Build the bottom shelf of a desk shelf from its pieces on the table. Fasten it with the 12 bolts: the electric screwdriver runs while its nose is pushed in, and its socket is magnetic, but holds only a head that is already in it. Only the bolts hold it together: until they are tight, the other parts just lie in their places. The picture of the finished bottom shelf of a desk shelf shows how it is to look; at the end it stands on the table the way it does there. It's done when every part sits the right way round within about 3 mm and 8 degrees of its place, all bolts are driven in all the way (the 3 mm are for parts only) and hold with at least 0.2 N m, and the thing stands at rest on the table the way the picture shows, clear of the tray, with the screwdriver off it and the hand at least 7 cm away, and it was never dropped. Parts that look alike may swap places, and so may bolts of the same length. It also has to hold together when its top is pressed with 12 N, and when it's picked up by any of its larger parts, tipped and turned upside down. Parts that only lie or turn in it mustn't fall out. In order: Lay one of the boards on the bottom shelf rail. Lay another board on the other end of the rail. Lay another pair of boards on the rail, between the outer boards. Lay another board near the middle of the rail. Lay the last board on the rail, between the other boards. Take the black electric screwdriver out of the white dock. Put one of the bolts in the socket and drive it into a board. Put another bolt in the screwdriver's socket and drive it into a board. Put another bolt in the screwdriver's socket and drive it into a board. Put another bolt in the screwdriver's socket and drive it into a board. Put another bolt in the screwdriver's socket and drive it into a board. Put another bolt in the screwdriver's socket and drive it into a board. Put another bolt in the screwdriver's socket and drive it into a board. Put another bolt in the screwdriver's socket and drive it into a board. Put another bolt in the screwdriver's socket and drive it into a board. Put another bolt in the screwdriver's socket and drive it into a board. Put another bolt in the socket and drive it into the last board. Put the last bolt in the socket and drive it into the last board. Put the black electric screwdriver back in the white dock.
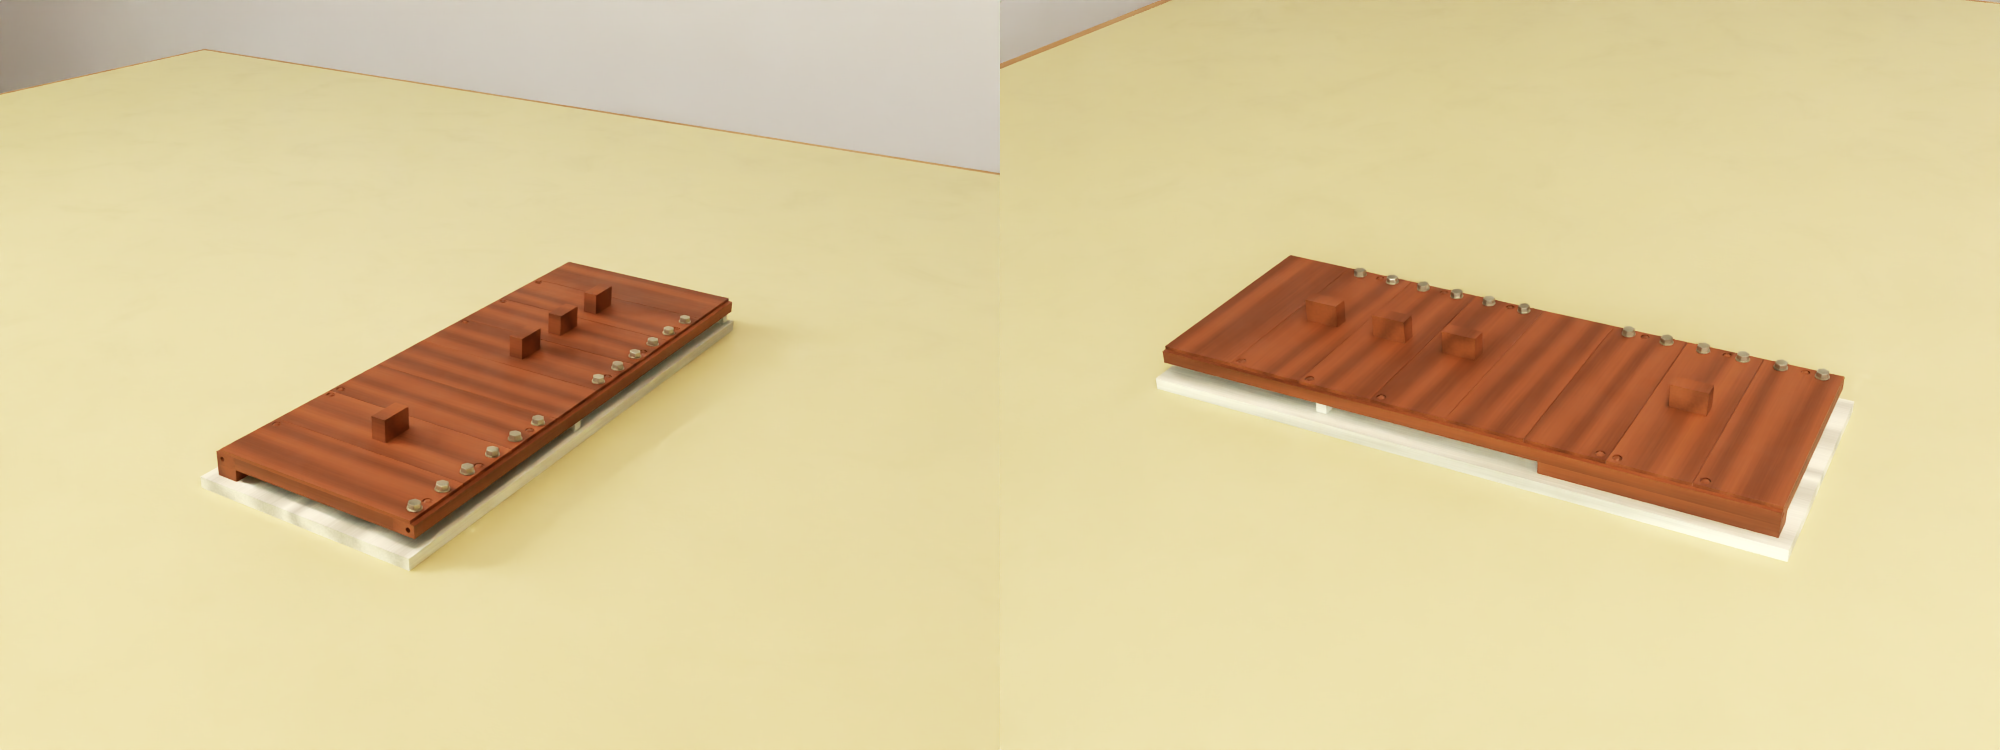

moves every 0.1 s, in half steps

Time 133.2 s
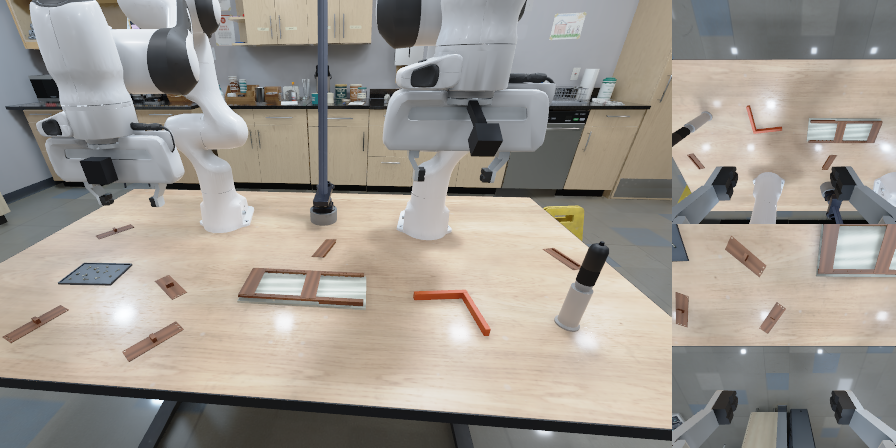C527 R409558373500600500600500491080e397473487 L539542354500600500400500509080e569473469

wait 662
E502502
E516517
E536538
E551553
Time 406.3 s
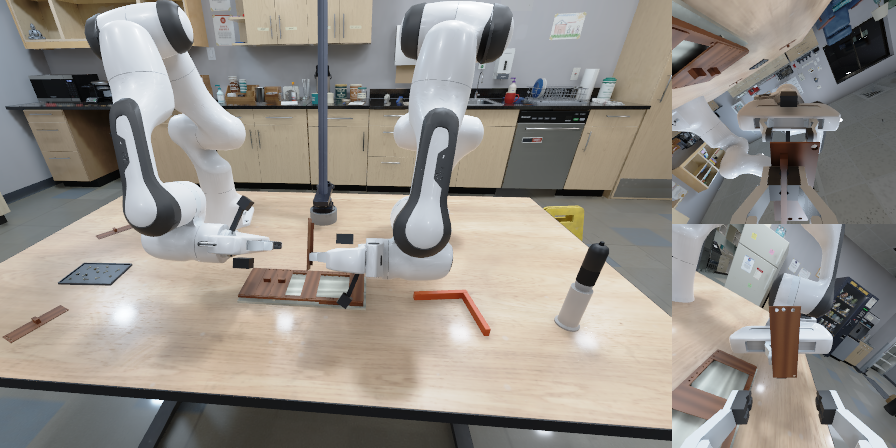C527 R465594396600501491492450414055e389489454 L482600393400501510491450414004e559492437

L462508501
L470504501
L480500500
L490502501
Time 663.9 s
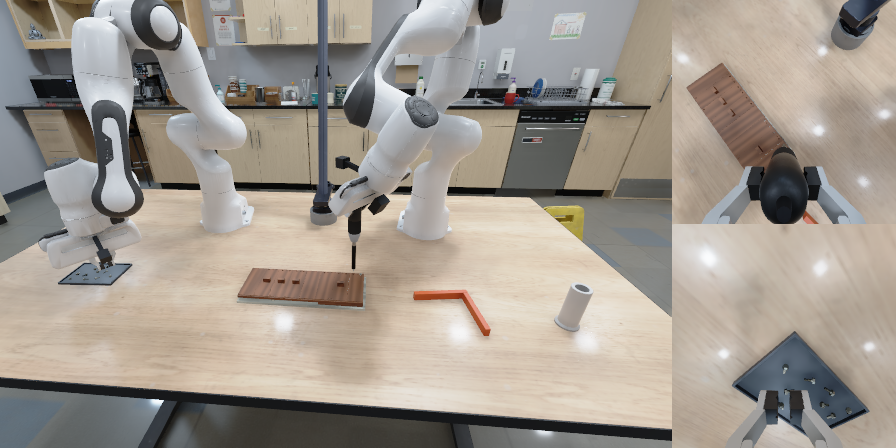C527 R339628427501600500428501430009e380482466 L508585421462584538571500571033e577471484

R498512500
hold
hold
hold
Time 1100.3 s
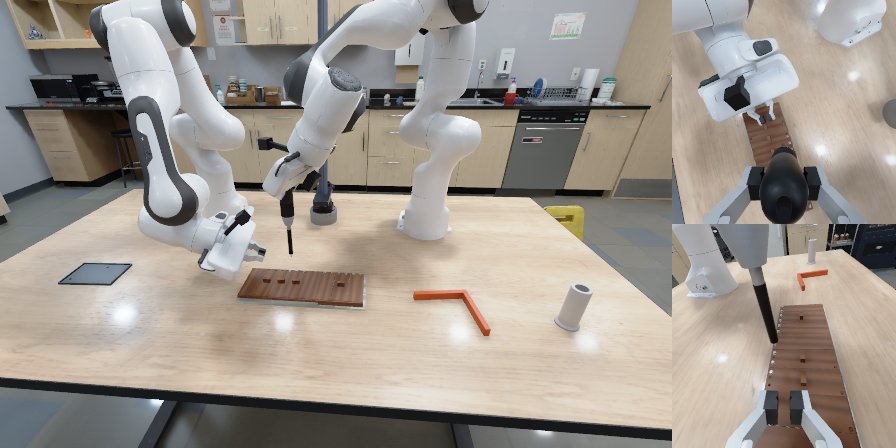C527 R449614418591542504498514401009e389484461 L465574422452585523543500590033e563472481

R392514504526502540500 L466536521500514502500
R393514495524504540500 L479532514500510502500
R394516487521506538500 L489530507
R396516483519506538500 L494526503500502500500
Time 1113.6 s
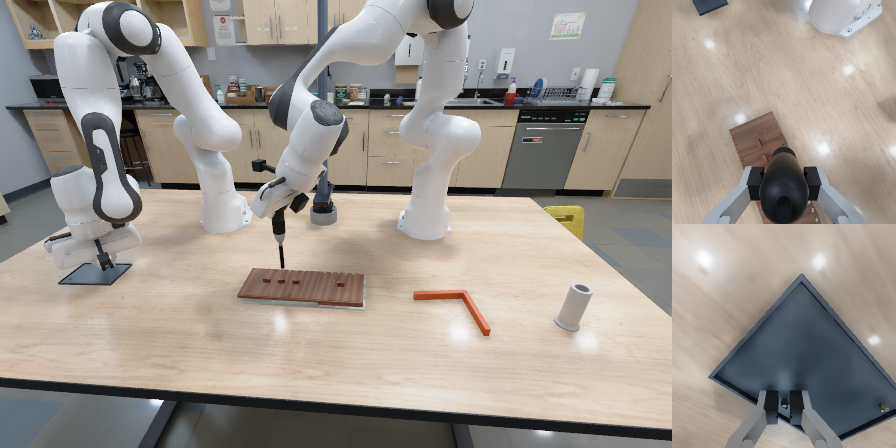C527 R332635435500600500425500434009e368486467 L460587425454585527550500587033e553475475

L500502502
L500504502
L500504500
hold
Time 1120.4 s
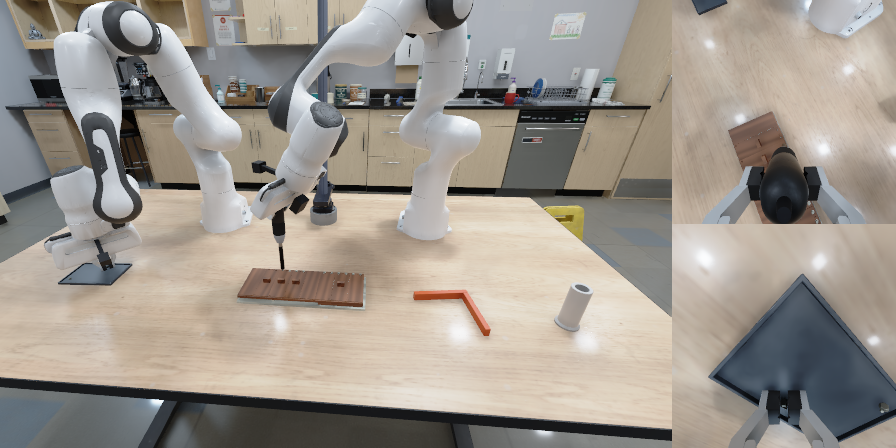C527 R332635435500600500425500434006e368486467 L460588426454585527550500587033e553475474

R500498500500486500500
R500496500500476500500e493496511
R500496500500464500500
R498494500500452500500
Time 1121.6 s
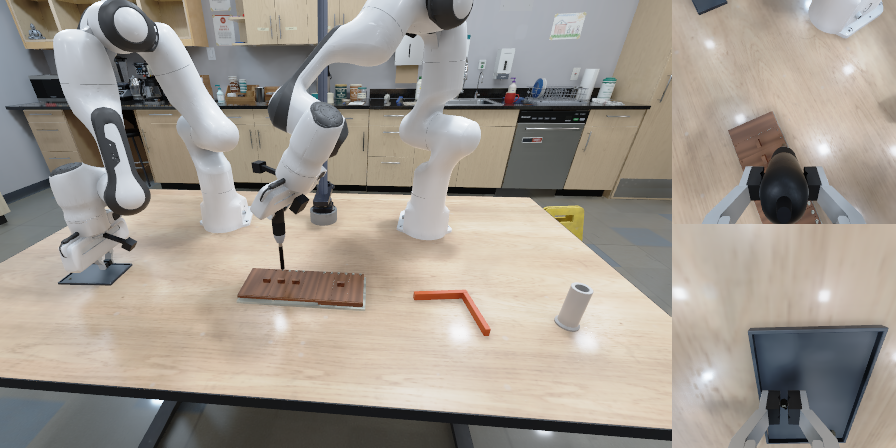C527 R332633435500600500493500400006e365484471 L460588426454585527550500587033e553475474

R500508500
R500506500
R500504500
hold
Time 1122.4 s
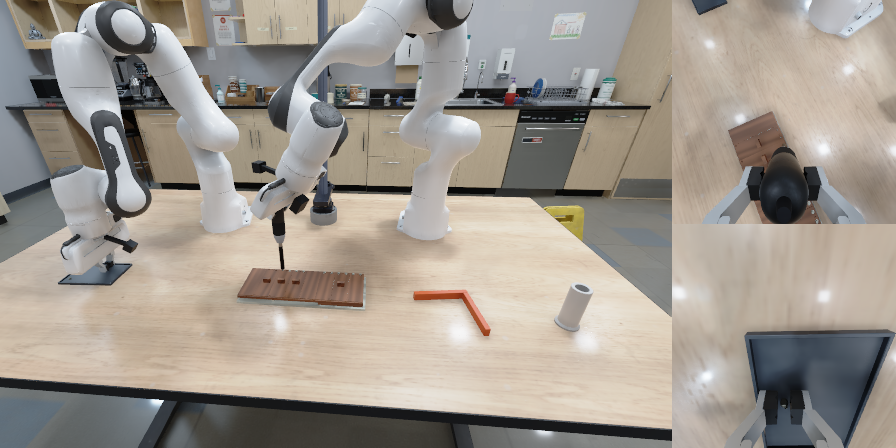C527 R332635435500600500493500400010e364485470 L460588426454585527550500587033e553475474

R498500500500498500500
R494500499500494500500
R490500499500488500500
R484500499500482500500
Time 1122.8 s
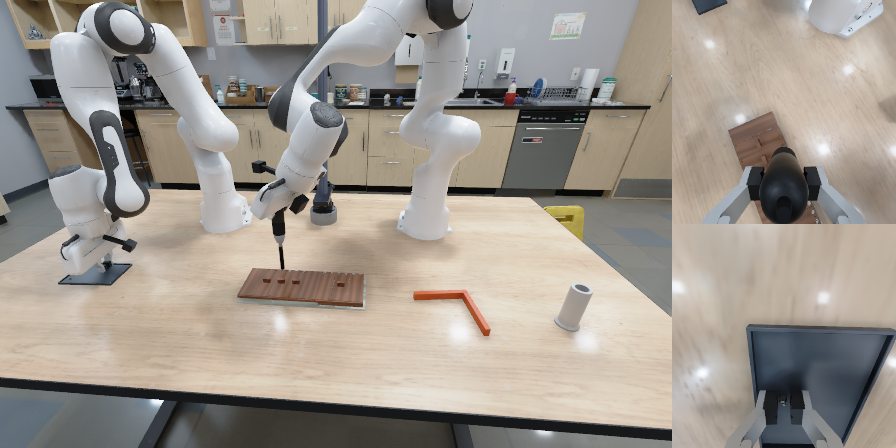C527 R330635435500600500499500400010e364485470 L460588426454585527550500587033e553475474

R480500500500480500500
R482500500500482500500
R488500501500488500500
R496500500
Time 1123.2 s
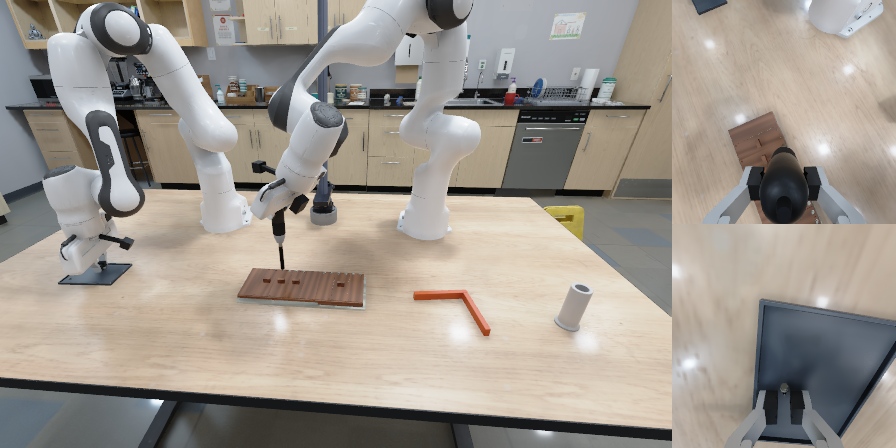C527 R327635435500600500511500401010e362486471 L460588426454585527550500587033e553475474

hold
hold
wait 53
R498500500500498500500
hold
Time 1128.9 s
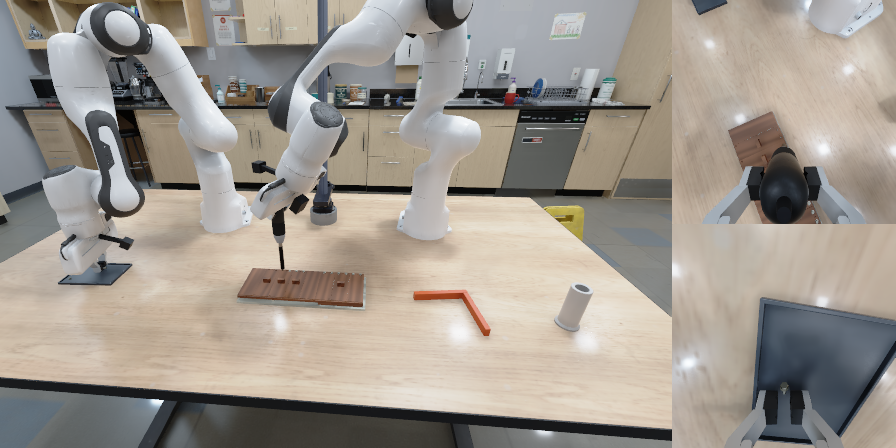C527 R327635435500600500511500401010e362486471 L460588426454585527550500587033e553475474

R500500500500498500500
hold
R500502500
hold
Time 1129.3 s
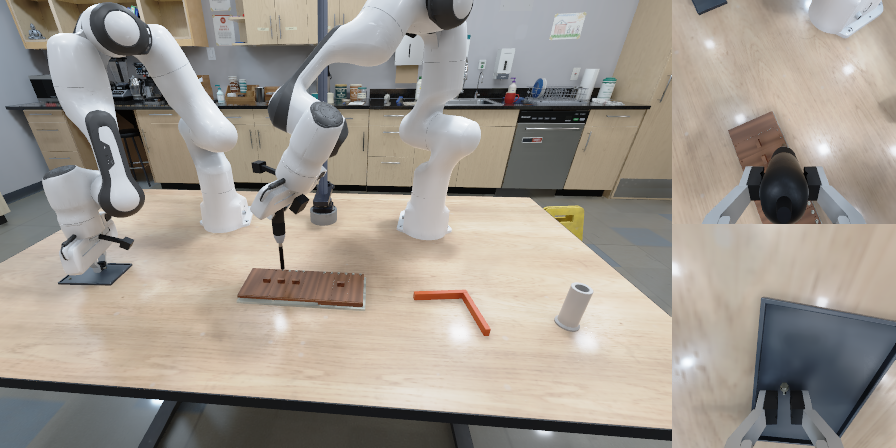C527 R327635435500600500512500401010e361486471 L460588426454585527550500587033e553475474

hold
hold
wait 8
R500500500500500500497
R500500500500500500509
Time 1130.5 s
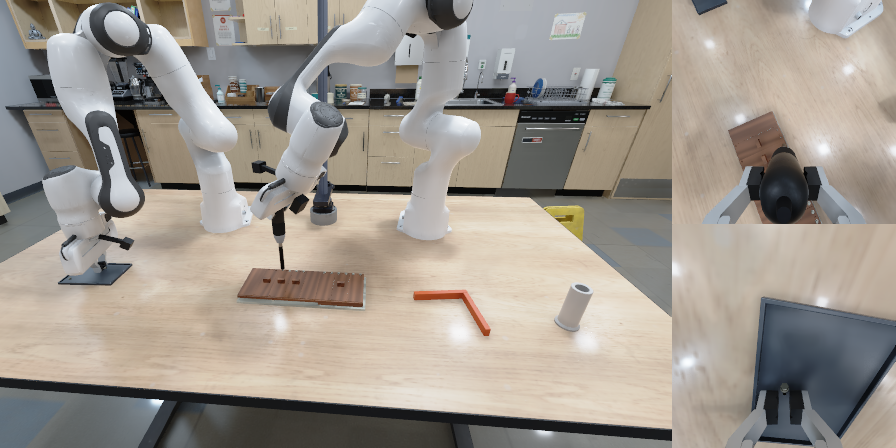C527 R327635435500600500512500401005e361486471 L460588426454585527550500587033e553475474

R500500500500500500497
hold
hold
R500500500500500500497
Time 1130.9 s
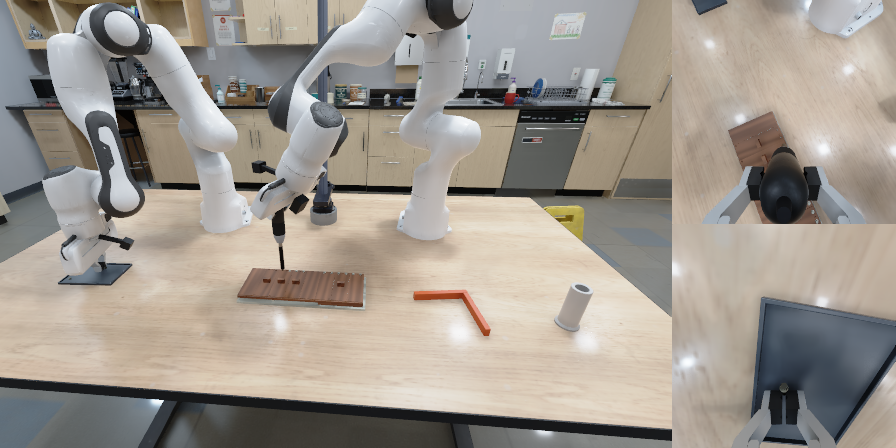C527 R327635435500600500512500401002e361486471 L460588426454585527550500587033e553475474

hold
hold
R500500500500500500509
hold
hold
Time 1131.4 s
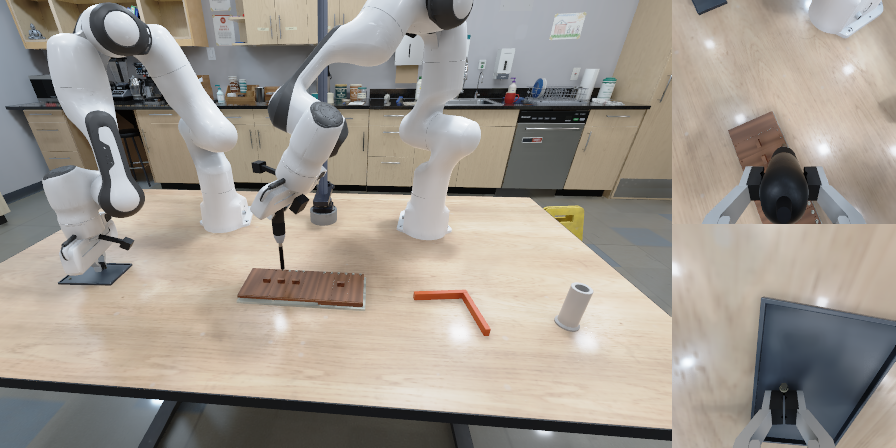C527 R327635435500600500512500401002e361486471 L460588426454585527550500587033e553475474

hold
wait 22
R500500500500500500490
R500494500
R500484500
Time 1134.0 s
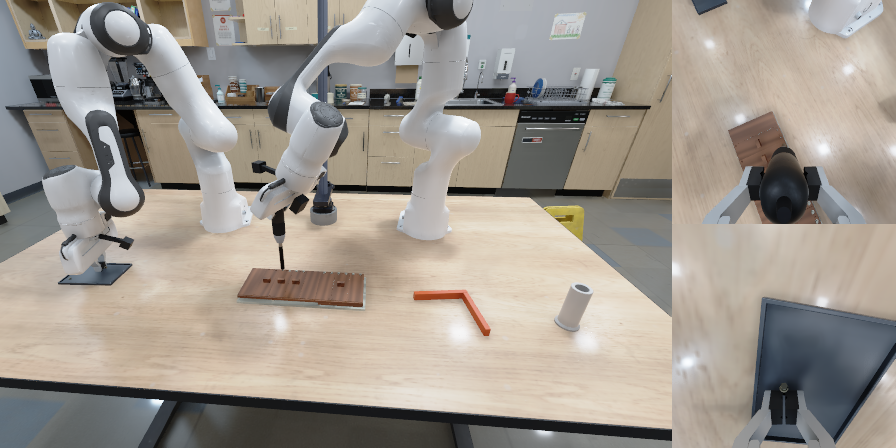C527 R327634435499600500512500401002e362486472 L460588426454585527550500587033e553475474

R511474493504500500500
R527468486512500499500
R550472473524502498500
R569480464532502495500e547490488
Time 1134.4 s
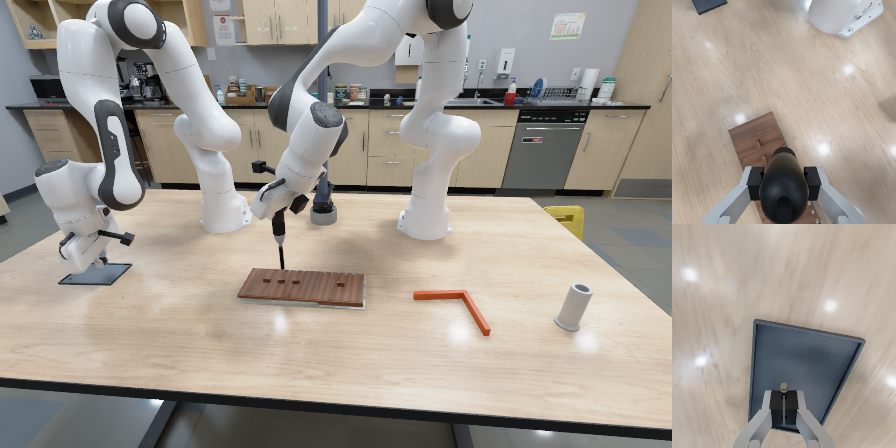C527 R335629431501599512511511401002e370482472 L460588426454585527550500587033e553475474

R587488458538502495500
R596490455538502495500
R600492455536502493500 L502500500
R601492459533502489500 L500502500
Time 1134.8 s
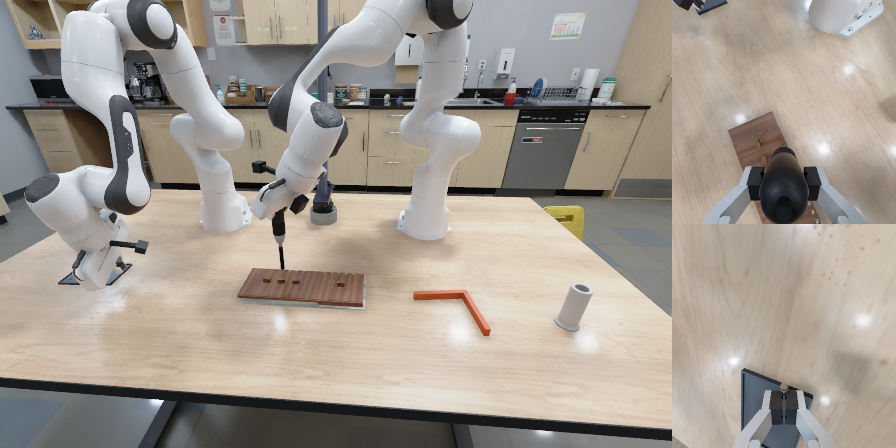C527 R354627422505593537510536407002e378482467 L460588426454585527550500587033e553475474

R603492463529504485500
R605492464523506484500 L500502500
R606490470516508480500 L500502502
R607490478510508477500 L500504502
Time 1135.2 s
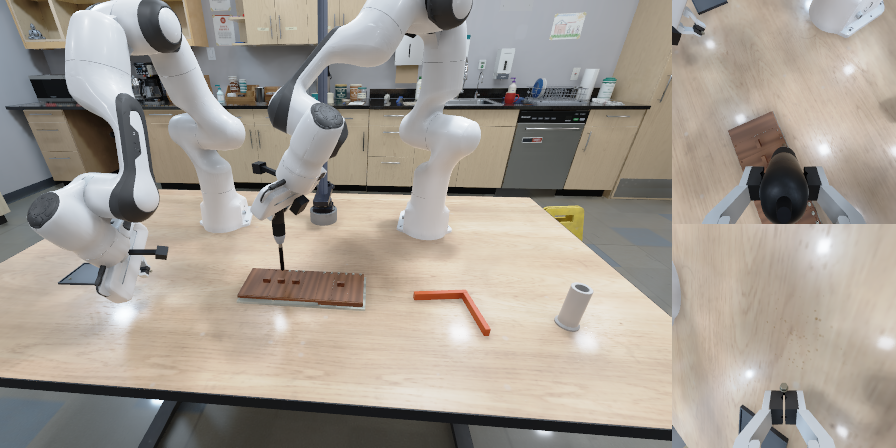C527 R376625416517585550511549413002e382485461 L460588426453585526550501587033e553475474

R609490484504510474500
R611492488497512470500 L500504500
R614492494491514467500 L500506500
R612492500485516463500
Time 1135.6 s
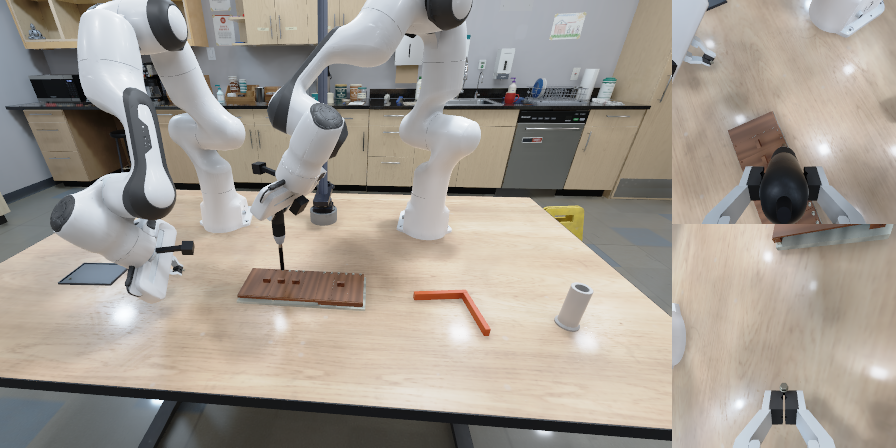C527 R400623414538581545514544411002e385485460 L460588426454585527550500587033e552475474

R611492504479518462500
R611494508474520458500
R610492516472522454500
R604488523470524453500 L500504502
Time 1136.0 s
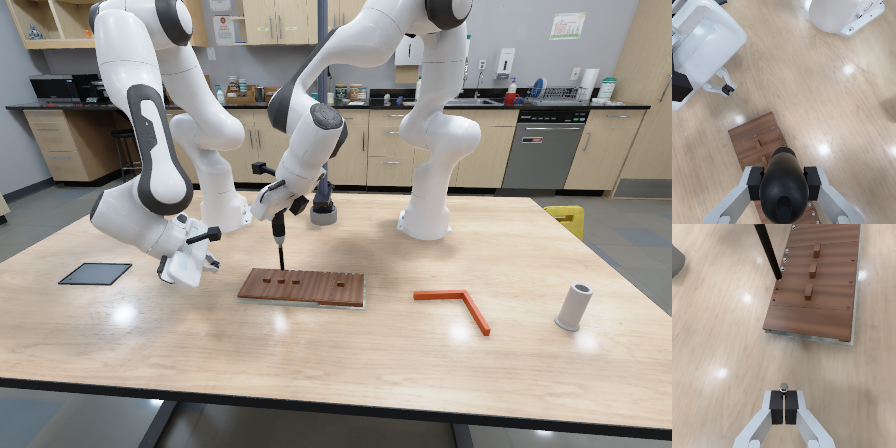C527 R423621416566571524511522403002e386483463 L460588426454585527550500587033e552475474

R595488530470522454500e493496507 L500506502
R583490535472520458500
R565498530479516468500
R552506521488510479500 L500506502
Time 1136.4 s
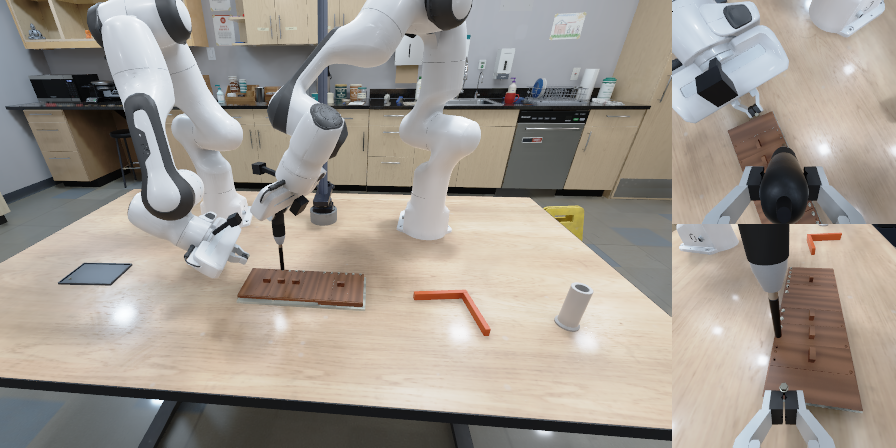C527 R440620422584554503502502400002e386483464 L460589426454585526550500587033e552475474

R541514512495506488500
R535520507497504494500
R528522501 L500506500
R524522500
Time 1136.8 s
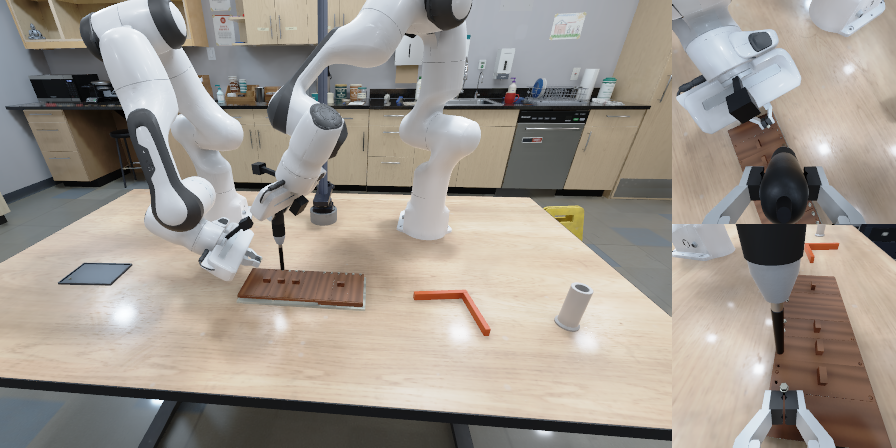C527 R447624424586550500500501400002e384487457 L459589426454585526550500587033e552475474

R516522499
R508520501 L502508502
R502516500
R500510498
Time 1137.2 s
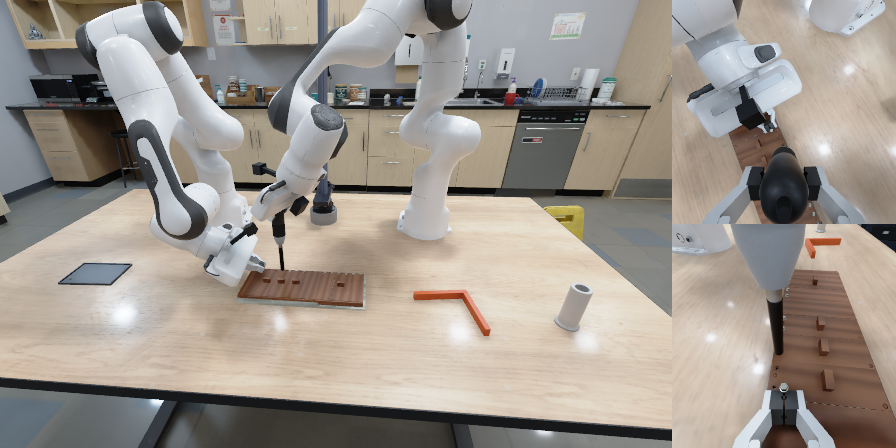C527 R448628423586550500499501400002e384491453 L460589426453584526550501587033e552475474

hold
R500502500 L500508500
R500504500
hold
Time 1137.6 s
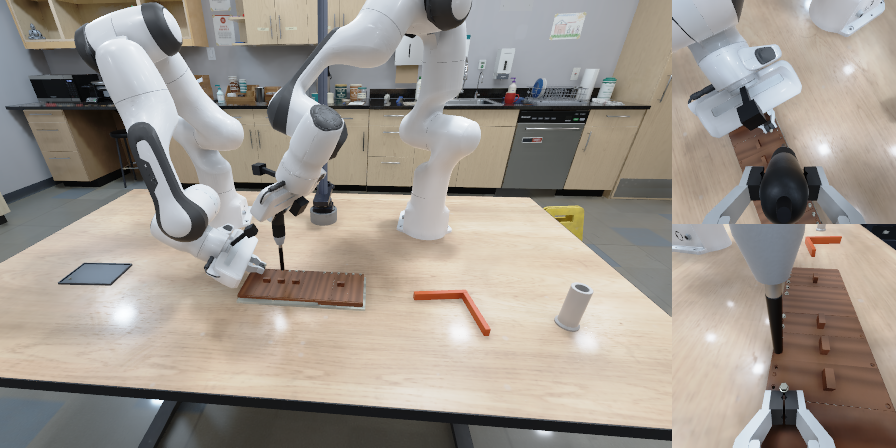C527 R448628423586550500499501400002e383492452 L460589426454585527550500587033e552475474

R500504500
R500504500
hold
R500504500500500500500
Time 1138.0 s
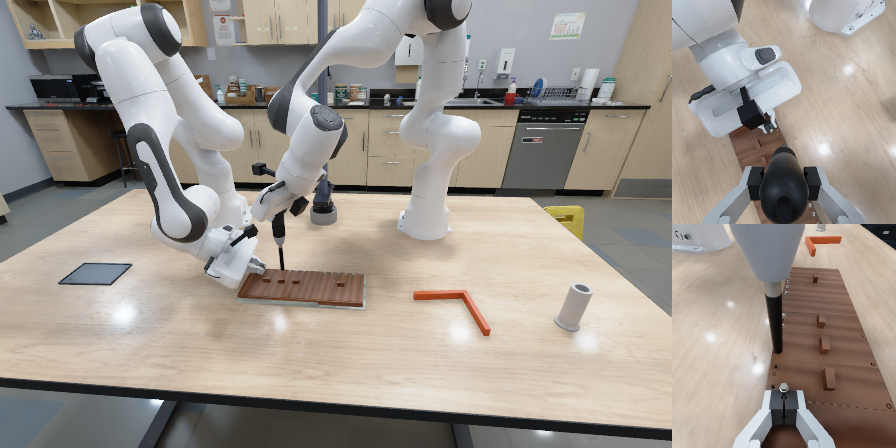C527 R448629423586550500500500400002e383492452 L460589426454585527550500587033e552475474

hold
hold
hold
hold
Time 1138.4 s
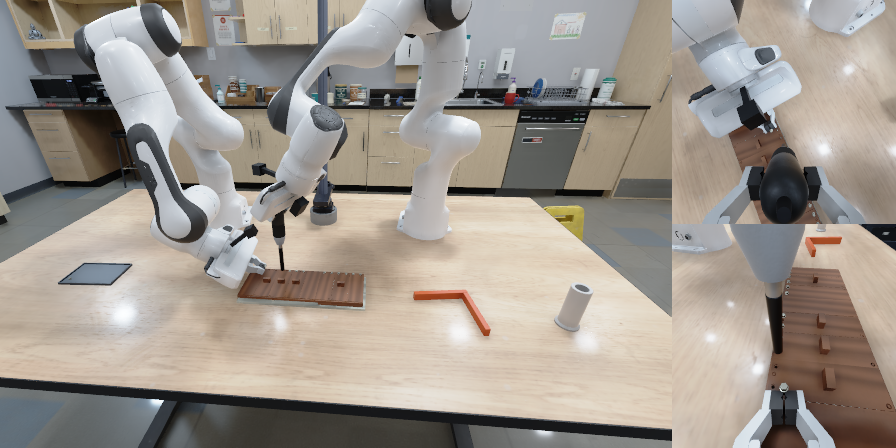C527 R448629423587550500500500400002e383492451 L460589426454585527550500587033e552475474

hold
hold
hold
hold
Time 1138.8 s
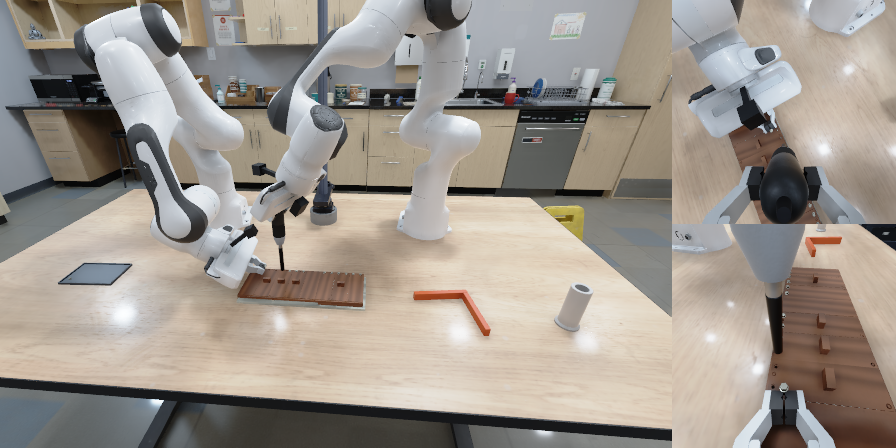C527 R448629423587550500500500400002e383492451 L460589426454585527550500587033e552475474

hold
hold
hold
hold
